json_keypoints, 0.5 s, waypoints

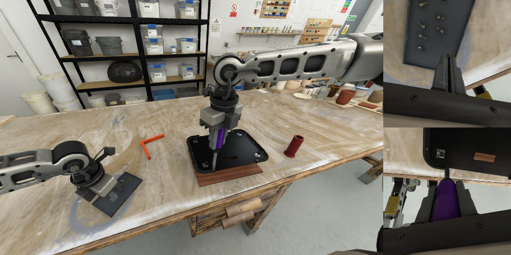R 381 -209 216, 0 0 -100, 26 -96 0, 29. L 422 139 49, 5 -8 -100, -67 -74 2, 2. Base. Head -20 35. Camera 122 -30 485, 77 -28 -57, -34 -94 0
{"right": {"points": [381.1, -209.1, 335.8, 374.4, -185.1, 215.9, 387.2, -232.0, 215.7]}, "left": {"points": [415.7, 149.3, 168.7, 414.8, 131.5, 49.6, 429.4, 147.5, 49.0]}, "base": [0.0, 0.0, 0.000], "head": [-0.351, 0.612]}

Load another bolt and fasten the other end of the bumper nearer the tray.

{"right": {"points": [381.2, -209.2, 330.8, 378.1, -198.8, 210.9, 383.5, -218.4, 210.8]}, "left": {"points": [401.8, 95.0, 182.7, 411.3, 49.5, 71.6, 428.2, 60.1, 70.5]}, "base": [0.0, -0.1, 0.000], "head": [-0.349, 0.612]}
